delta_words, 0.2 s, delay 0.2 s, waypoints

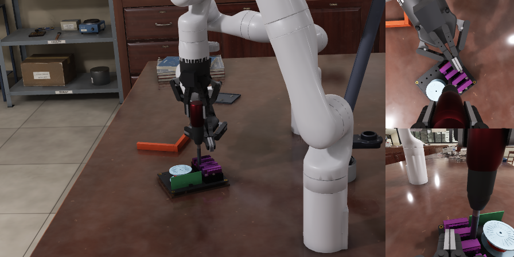R 3 677 1614, 15 34 -93, -99 1 -16, 0. L -25 556 1560, -1 100 8, 94 4 -34, 37. Camera 1524, -2 36 93, 100 7 0

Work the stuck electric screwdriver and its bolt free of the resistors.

R right 5 down 9 near 25 tipaway 0 L up 2 away 1 tipaway 0 close 9
